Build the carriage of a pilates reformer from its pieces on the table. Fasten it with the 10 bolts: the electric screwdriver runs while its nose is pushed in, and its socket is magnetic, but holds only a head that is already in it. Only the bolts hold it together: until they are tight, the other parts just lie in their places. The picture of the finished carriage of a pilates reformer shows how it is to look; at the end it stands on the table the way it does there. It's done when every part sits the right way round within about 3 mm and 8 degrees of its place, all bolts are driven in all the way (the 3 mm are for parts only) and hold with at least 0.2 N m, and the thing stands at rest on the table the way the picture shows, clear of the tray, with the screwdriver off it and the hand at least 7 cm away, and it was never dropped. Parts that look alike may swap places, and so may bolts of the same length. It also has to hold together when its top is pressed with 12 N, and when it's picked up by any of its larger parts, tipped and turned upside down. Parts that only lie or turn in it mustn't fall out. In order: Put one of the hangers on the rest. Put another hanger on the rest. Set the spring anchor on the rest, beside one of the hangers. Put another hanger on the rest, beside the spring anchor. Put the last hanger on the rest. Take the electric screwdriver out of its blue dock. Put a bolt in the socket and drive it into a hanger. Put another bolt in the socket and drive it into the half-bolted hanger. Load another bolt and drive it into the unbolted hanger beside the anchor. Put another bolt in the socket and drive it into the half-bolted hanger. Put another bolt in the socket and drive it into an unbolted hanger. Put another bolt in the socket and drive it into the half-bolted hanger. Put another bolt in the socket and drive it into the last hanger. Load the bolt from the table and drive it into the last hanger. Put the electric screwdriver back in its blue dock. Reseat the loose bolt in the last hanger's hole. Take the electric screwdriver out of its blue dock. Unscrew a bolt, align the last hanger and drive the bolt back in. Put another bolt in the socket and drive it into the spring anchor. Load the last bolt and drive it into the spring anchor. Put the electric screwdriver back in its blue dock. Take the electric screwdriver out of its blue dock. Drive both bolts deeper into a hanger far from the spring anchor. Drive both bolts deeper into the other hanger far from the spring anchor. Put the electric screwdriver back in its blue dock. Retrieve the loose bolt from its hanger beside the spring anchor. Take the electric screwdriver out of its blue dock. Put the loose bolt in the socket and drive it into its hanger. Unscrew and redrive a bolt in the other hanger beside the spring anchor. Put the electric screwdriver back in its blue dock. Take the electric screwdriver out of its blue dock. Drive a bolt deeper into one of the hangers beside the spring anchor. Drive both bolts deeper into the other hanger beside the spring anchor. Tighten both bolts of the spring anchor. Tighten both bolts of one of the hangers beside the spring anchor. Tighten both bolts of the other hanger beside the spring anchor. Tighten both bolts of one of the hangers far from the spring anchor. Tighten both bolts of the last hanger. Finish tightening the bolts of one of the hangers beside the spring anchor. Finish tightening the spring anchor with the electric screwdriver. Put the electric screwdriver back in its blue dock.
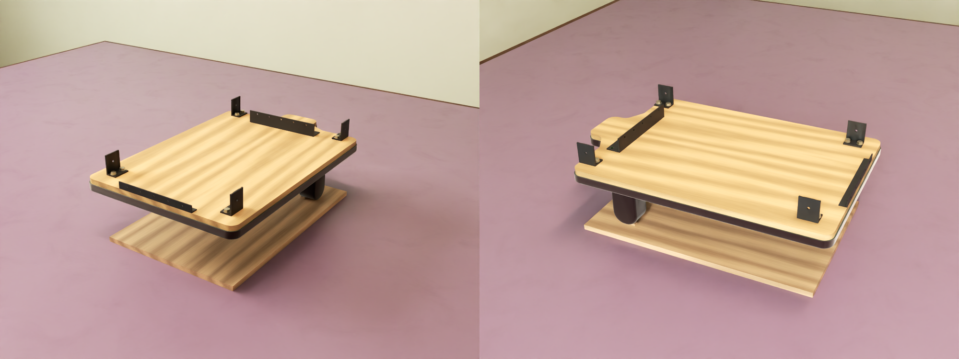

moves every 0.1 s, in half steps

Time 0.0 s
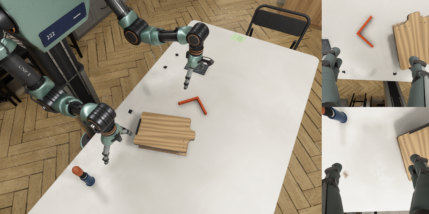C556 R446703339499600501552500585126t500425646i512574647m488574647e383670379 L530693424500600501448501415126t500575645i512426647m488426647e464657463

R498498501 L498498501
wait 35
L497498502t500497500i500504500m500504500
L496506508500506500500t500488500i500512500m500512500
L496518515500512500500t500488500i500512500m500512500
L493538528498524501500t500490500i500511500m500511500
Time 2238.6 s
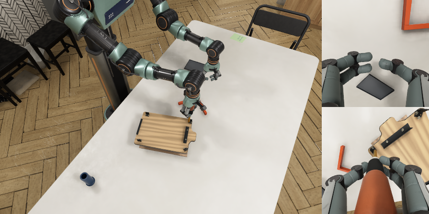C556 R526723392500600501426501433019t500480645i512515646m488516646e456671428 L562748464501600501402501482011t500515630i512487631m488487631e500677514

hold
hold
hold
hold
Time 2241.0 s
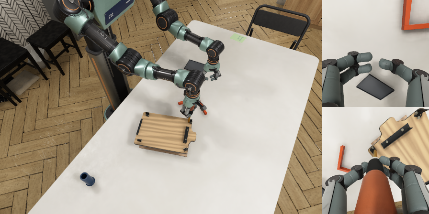C556 R526723392500600501426501433019t500480645i512515646m488516646e456671428 L562748464501600501402501482011t500515630i512487631m488487631e500677514

hold
hold
hold
R498502501
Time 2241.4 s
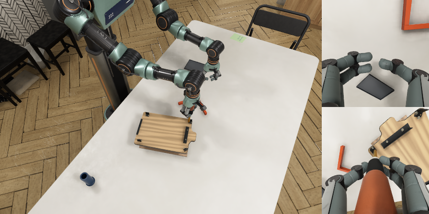C556 R526723392500600501426501433019t500480645i512515646m488516646e456671428 L562748464501600501402501482011t500515630i512487631m488487631e500677514

R498506501
R498510501
R497510500
R497510500
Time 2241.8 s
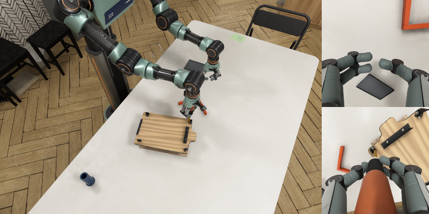C556 R526724392500600501426501433019t500480645i512515646m488516646e456671428 L561747464501600501402501482011t500515630i512487631m488487631e500677514

hold
R498508501
R497508502
R497508502
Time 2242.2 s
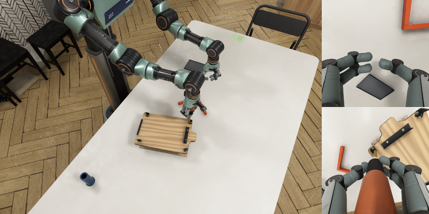C556 R526725392500600501426501433019t500480645i512515646m488516646e456671428 L562747464501600501402501482011t500515630i512487631m488487631e500677514

R497510502
hold
hold
R497502502
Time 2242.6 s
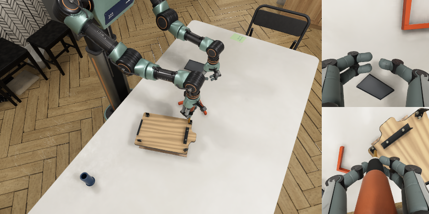C556 R526725392500600501426500433019t500480645i512515646m488516646e456671428 L562747464501600501402501482011t500515630i512487631m488487631e500677514

R497496502
R497492502
R497492502
R497492502
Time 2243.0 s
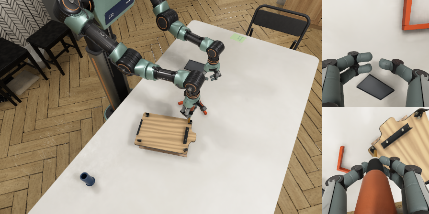C556 R526724392500600501426500433019t500480645i512515646m488516646e456671428 L562748464501600501402501482011t500515630i512487631m488487631e500677514

hold
hold
hold
R497500502
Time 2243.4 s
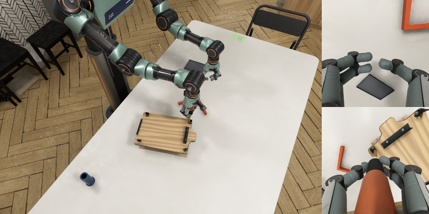C556 R526724392500600501426500433019t500480645i512515646m488516646e456671429 L562747464501600501402501482011t500515630i512487631m488487631e500677514

R497506502
R497510502
R497512502
R497512502
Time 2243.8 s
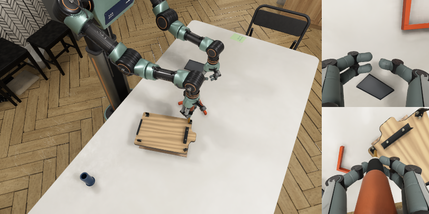C556 R526725392500600501426501433019t500480645i512515646m488516646e456671429 L561747464501600501402501482011t500515630i512487631m488487631e500677514

hold
R498508501
hold
R498508501
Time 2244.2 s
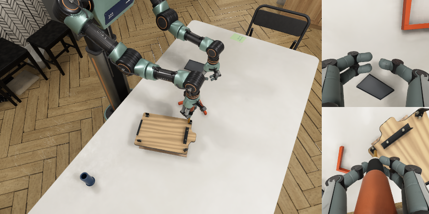C556 R526725392500600501426500433019t500480645i512515646m488516646e456671428 L562747464501600501402501482011t500515630i512487631m488487631e500677514

R497508502
R497508502
hold
R497502502
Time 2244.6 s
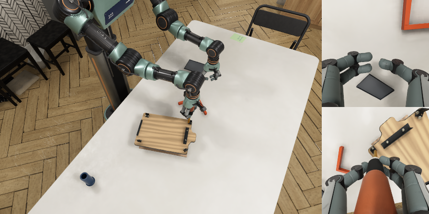C556 R526725392500600501426500433019t500480645i512515646m488516646e456671428 L562747464501600501402501482011t500515630i512487631m488487631e500677514

R497496502
R497492502
R497490502
hold
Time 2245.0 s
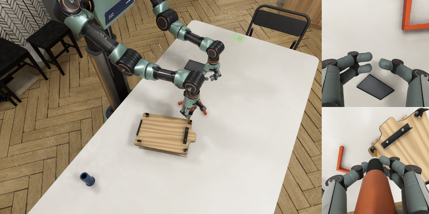C556 R526724392500600501426500433019t500480645i512515646m488516646e456671429 L562748464501600501402501482011t500515630i512487631m488487631e500677514

hold
R498494504
hold
hold
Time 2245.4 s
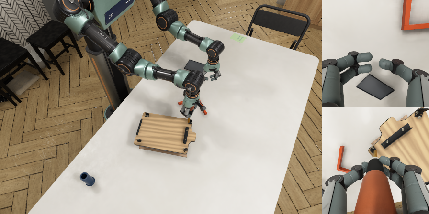C556 R526724392500600501426500433019t500480645i512515646m488516646e456672429 L562747464501600501402501482011t500515630i512487631m488487631e500677514

hold
hold
hold
hold
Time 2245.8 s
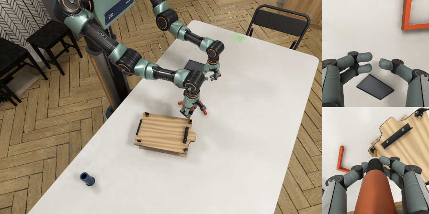C556 R526724392500600501426500433019t500480645i512515646m488516646e456671429 L562747464501600501402501482011t500515630i512487631m488487631e500677514

hold
hold
hold
Rm500473486
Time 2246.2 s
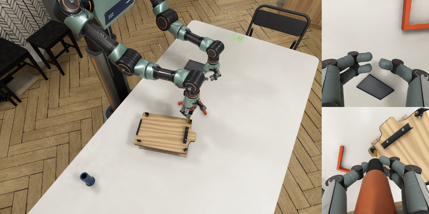C556 R526724392500600501426500433019t500480645i512515646m488516646e456671429 L562747464501600501402501482011t500515630i512487631m488487631e500677514

hold
hold
hold
hold
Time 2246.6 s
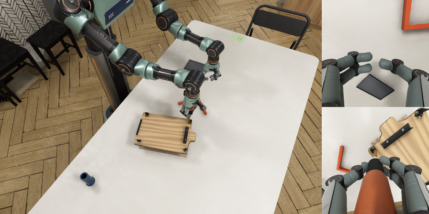C556 R526724392500600501426500433019t500480645i512515646m488516646e456671429 L562747464501600501402501482011t500515630i512487631m488487631e500677514

R497500502
R498506504
R498510504
R497512502
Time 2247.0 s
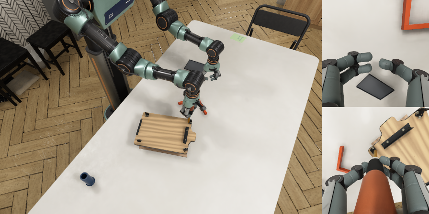C556 R526724392500600500426500433019t500480645i512515646m488516646e456671429 L561747464501600501402501482011t500515630i512487631m488487631e500677514

R497510502
R498510501
hold
R498508501
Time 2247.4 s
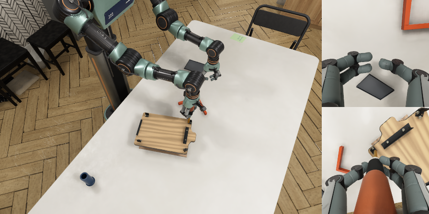C556 R526725392500600501426500433019t500480645i512515646m488516646e456671429 L562747464501600501402501482011t500515630i512487631m488487631e500677514

R498504501
R497498502
R498494504
R498492504
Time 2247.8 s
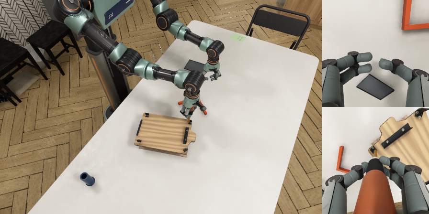C556 R526725392499600501426500433019t500480645i512515646m488516646e456671429 L562748464501600501402501482011t500515630i512487631m488487631e500677514

hold
R497492502
hold
hold
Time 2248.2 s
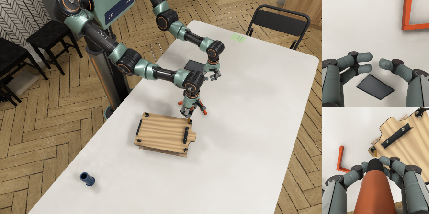C556 R526724392500600501426500433019t500480645i512515646m488516646e456672429 L562748464501600501402501482011t500515630i512487631m488487631e500677514

Ri500475487
R500496503
Ri500475488
hold
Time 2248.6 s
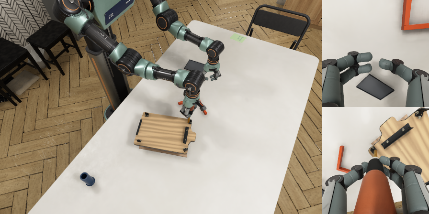C556 R526724392499600501426500433019t500480645i512515646m488516646e456671429 L562748464501600501402501482011t500515630i512487631m488487631e500677514

hold
hold
hold
hold
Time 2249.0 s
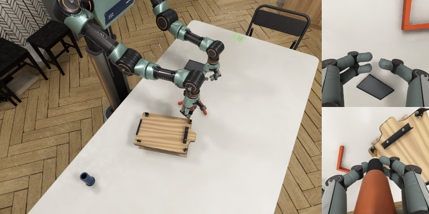C556 R526724392499600501426500433019t500480645i512515646m488516646e456671429 L562747464501600501402501482011t500515630i512487631m488487631e500677514

hold
hold
hold
hold
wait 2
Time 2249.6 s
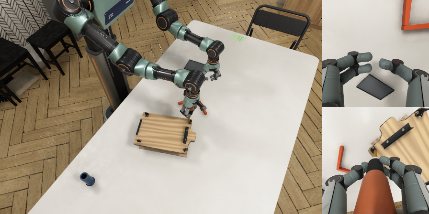C556 R526724392499600501426500433019t500480645i512515646m488516646e456671429 L562747464501600501402501482011t500515630i512487631m488487631e500677514

hold
hold
R498496501
R498494501
hold
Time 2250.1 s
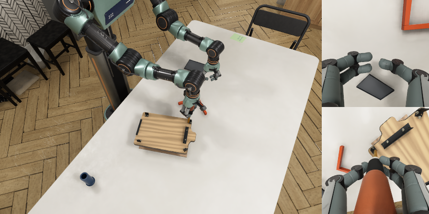C556 R526724392499600501426500433019t500480645i512515646m488516646e456671429 L562748464501600501402501482011t500515630i512487631m488487631e500677514

R498492501
R498490501
hold
R498488501
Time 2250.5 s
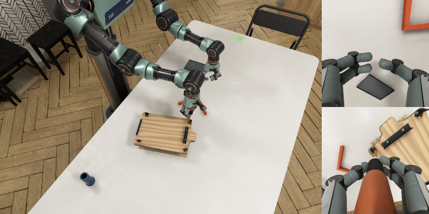C556 R526723392500600501426500433019t500480645i512515646m488516646e456671429 L562748464501600501402501482011t500515630i512487631m488487631e500677514

R498488504
R497490502
R497490502
R497490502
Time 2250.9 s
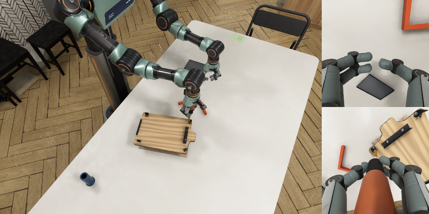C556 R526722392500600501426501433019t500480645i512515646m488516646e456671429 L562748464501600501402501482011t500515630i512487631m488487631e500677514

R497490502
R497490502
R498490501
hold
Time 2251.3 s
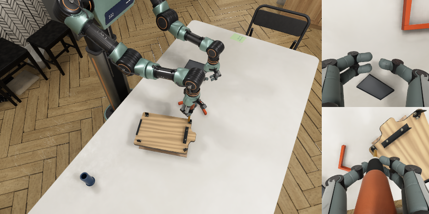C556 R526721392500600501426501433019t500480645i512515646m488516646e456671429 L562748464501600501402501482011t500515630i512487631m488487631e500677514

hold
R497496502
hold
hold
hold
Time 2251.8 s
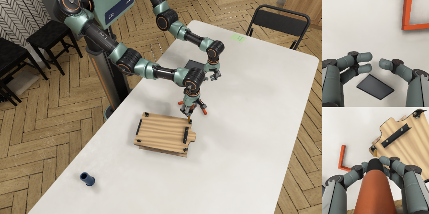C556 R526721392500600501426501433019t500480645i512515646m488516646e456671429 L562748464501600501402501482011t500515630i512487631m488487631e500677514

R500488503
R500476503
R498468501
R497470502
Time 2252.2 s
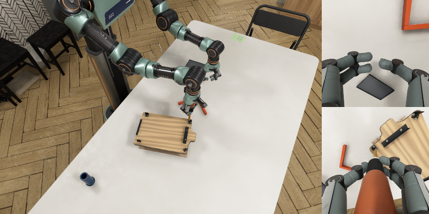C556 R526717392500600501426501433019t500480645i512515646m488516646e456671429 L562748464501600501402501482011t500515630i512487631m488487631e500677514

R497478502
hold
hold
hold
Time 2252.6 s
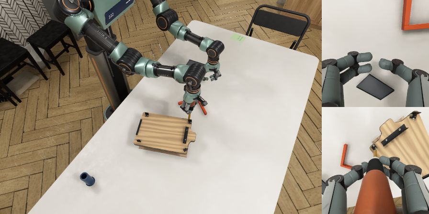C556 R526715392500600501426501433019t500480645i512515646m488516646e457670429 L562748464501600501402501482011t500515630i512487631m488487631e500677514

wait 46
R498494501 L497496502
R498488501 L498486501
R498478501499500498500 L502472499
R500462503497500492500 L502448499
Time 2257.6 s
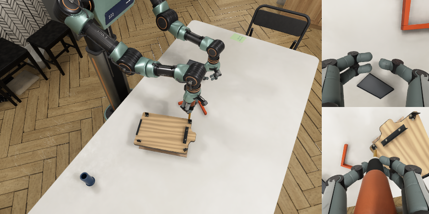C556 R526714392500600501426501433019t500480645i512515646m488516646e457670428 L562745463501600501402501482011t500515630i512487631m488487631e500677514

R500448503493500488500 L498426501
R498434504490500480500 L495412504
R495424506487500472500 L495408504
R492426506485500469500 L495426504
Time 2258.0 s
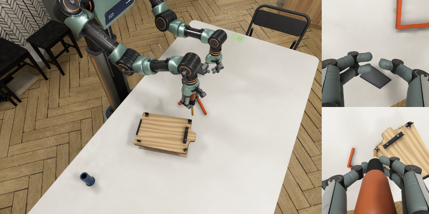C556 R527702392514599494426507433019t500480645i512515646m488516646e454674432 L562729463501600501402501482011t500515630i512487631m488487631e498677513

R490432503486500471500 L495450504
R490450503490500480500 L497476502
R492466503493500488500
R495482504497500492500
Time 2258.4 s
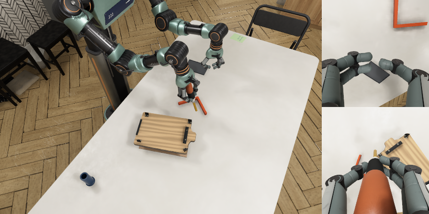C556 R525691393529595487428513432019t500480645i512515646m488516646e451678435 L562722464501600501402501482011t500515630i512487631m488487631e498676512

hold
hold
hold
hold
B500502500
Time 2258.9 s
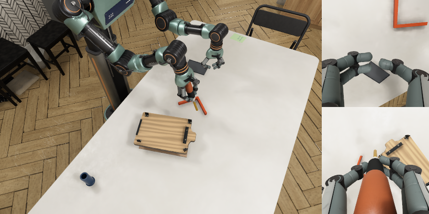C556 R525690393531594486428514432019t500480645i512515646m488516646e450679435 L562723464501600501402501482011t500515630i512487631m488487631e498676512

R498496501 B500511500
L498498504 B499527500
R500494507498500501500 B499541500
R506492518 B499545500
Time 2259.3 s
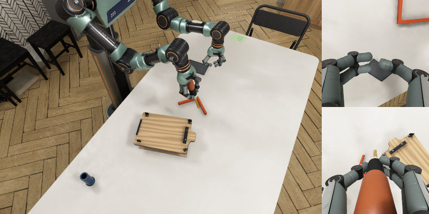C556 R529691399531594487428514432019t500480645i512515646m488516646e455679443 L565722470501600502402501482011t500515630i512487631m488487631e503677520

B499540500
B499526500
hold
hold
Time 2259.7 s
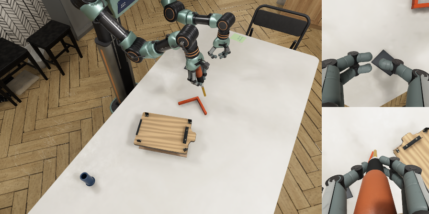C556 R537690413530594485428512432019t500480645i512515646m488516646e461679453 L573723484500600500402500482011t500515630i512487631m488487631e509676530

hold
hold
hold
hold
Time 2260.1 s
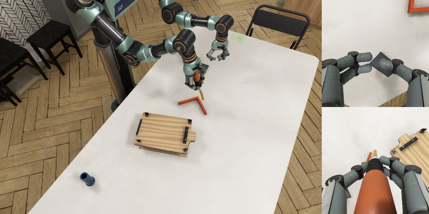C556 R535691409531594486428514432019t500480645i512515646m488516646e460679452 L571723480501600501402501482011t500515630i512487631m488487631e508676529

R502494509
hold
hold
hold
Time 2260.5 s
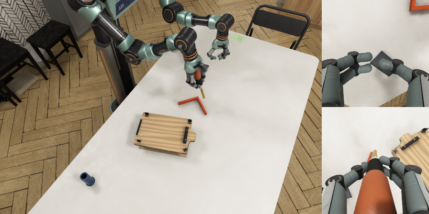C556 R536690410530594486428513432019t500480645i512515646m488516646e461679453 L572723481501600501402501482011t500515630i512487631m488487631e508676530

hold
R499498506 L499500506
R499506506e502510499 L499510506e504508499
R498520504e503524498 L498524504e504522499
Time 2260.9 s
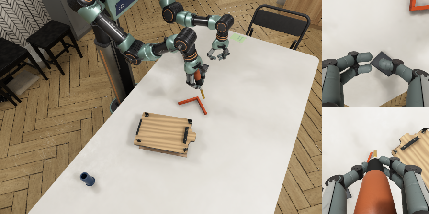C556 R536691410531594486428513432019t500480645i512515646m488516646e460679453 L572723482501600501402501482011t500515630i512487631m488487631e508677530

R496536501e502538496 L497536500e504538499
R497544500e502546496 L497544500e504546499
R498556501e502558496 L498556501e504556499
R498560501e503564498 L498562501e504564499
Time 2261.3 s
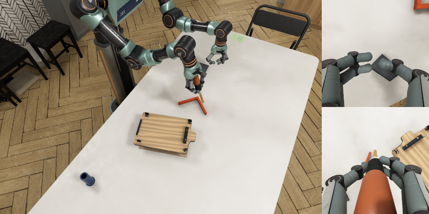C556 R536701410531594486428513432019t500480645i512515646m488516646e460688453 L572733481501600501402501482011t500515630i512487631m488487631e508686530

R498568504e505574496 L498570504e506574498
R497566502e508580494 L498568501e506582495
R497570502e512588493 L498572501e508590494
R498564501e516590491 L500566500e510594493
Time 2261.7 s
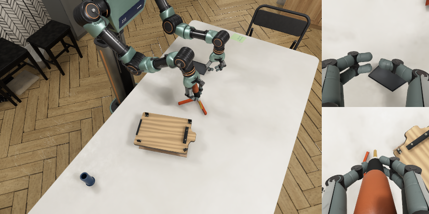C556 R535716410531594486428513432019t500480645i512515646m488516646e458700454 L572748481501600500402501482011t500515630i512487631m488487631e508697530

R498562501e520594490 L498564501e510600493
R498552501e523590488 L500552500e510598490
R498542501e525584487 L500542500e512592489
R498530504e526574488 L500532500e513582488
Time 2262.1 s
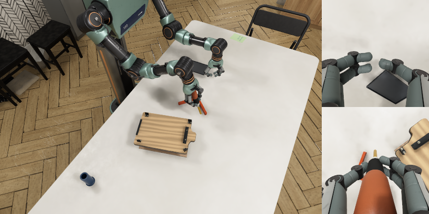C556 R535728410531594486428513432019t500480645i512515646m488516646e457711454 L571760482502600500402502482011t500515630i512487631m488487631e507708531

R500514503e526560488 L500518500e512568489
Re523542488 Le512550489
R498496501e517526490 Le510532490
hold
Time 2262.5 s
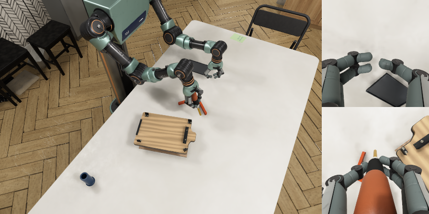C556 R536730410531594486428513432019t500480645i512515646m488516646e460718453 L572763481501600501402501482011t500515630i512487631m488487631e508716530

hold
hold
hold
hold
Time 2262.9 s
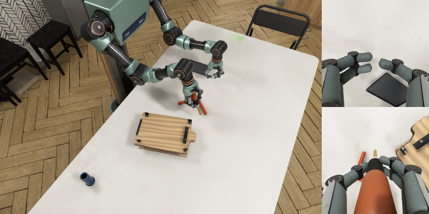C556 R535730410531594486428513432019t500480645i512515646m488516646e461719453 L572762481501600501402501482011t500515630i512487631m488487631e508716529

hold
hold
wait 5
R502492496500502500500
R509484488501504502500
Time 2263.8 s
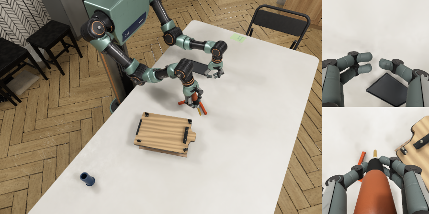C556 R536730410530594486428513432019t500480645i512515646m488516646e461718452 L572763481501600501402501482011t500515630i512487631m488487631e508716529

R518470474502510503500
R529456461504516505500
R532440449505524506500
R530428440505528506500
